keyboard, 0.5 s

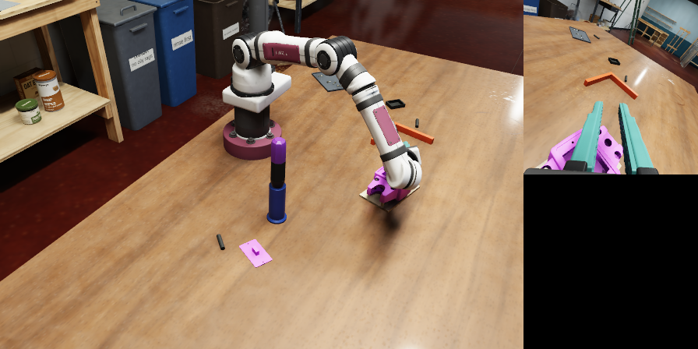R 346 661 978, 24 34 91, 93 -34 -11, 22. Camera 1528, 0 61 79, 100 0 0

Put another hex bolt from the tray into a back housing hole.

> d31 r2 w53 k9 q14 l11
